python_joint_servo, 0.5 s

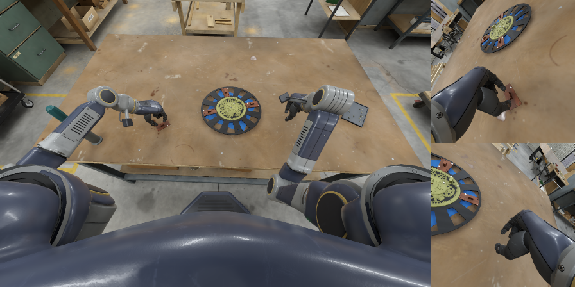R joints 13 21 4 114 3 -98 -6, 471 -300 863, 0 0 -100, 98 -18 0, 14, tips 15 27 124, 15 67 125, 6 44 74, -10 40 66, -22 39 59. L joints 71 64 -90 88 90 -61 -48, 482 261 793, 1 0 -100, -53 85 0, 14, tips 15 -26 124, 15 -67 126, 7 -44 75, -10 -40 66, -21 -39 59. Torso joints 511. Base. Head 0 64. Camera 95 1 1351, 44 0 -90, 0 -100 0
right.servo_j([0.235, 0.370, 0.078, 1.985, 0.058, -1.713, -0.112])
right.gripper.move(0.014)
right.move_thumb(0.015, 0.027, 0.124)
right.move_index(0.015, 0.067, 0.125)
right.move_middle(0.006, 0.044, 0.074)
right.move_ring(-0.010, 0.040, 0.066)
right.move_little(-0.022, 0.039, 0.059)
left.servo_j([1.235, 1.112, -1.575, 1.530, 1.573, -1.071, -0.835])
left.gripper.move(0.014)
left.move_thumb(0.015, -0.026, 0.124)
left.move_index(0.015, -0.067, 0.126)
left.move_middle(0.007, -0.044, 0.075)
left.move_ring(-0.010, -0.040, 0.066)
left.move_little(-0.021, -0.039, 0.059)
torso.move(0.511)
base.move(0.000, 0.000, 0.000)
head.move(0.001, 1.111)

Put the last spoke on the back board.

right.servo_j([0.235, 0.374, 0.078, 1.987, 0.058, -1.718, -0.112])
right.move_middle(0.006, 0.043, 0.074)
right.move_little(-0.021, 0.039, 0.059)
left.servo_j([1.233, 1.103, -1.605, 1.511, 1.572, -1.041, -0.857])
left.move_middle(0.006, -0.044, 0.075)
left.move_little(-0.022, -0.039, 0.059)
torso.move(0.510)
head.move(-0.001, 1.110)
